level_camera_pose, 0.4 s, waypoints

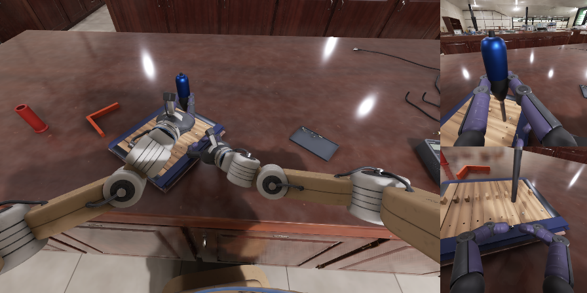R -73 493 431, -55 40 73, 79 -3 61, 15, tips 0 -16 130, 0 15 130. L -77 341 463, 29 9 95, 96 -2 -29, 21, tips 0 -9 150, 0 -46 156. Base. Head -8 50. Camera 543, 0 77 64, 100 0 0
R482623358445540573579497561015t500500500i500500500 L481585366529509595596498471021t500500500i500500500 B500500500 E500500

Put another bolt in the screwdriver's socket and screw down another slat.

R489619355438539568558465574014t500499500 L472578371523509597597499477006t502447451i498572483
